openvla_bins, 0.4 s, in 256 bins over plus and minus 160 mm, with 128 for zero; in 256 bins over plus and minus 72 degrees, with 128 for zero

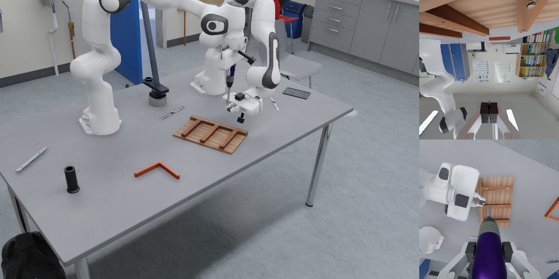R 93 -301 1682, -3 84 54, -47 46 -75, 35. L 98 -143 1816, -75 42 -51, 66 40 -64, 2. Camera 986, 4 -84 -54

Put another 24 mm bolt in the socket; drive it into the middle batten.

128 128 128 128 128 128 1 120 132 121 128 126 131 0
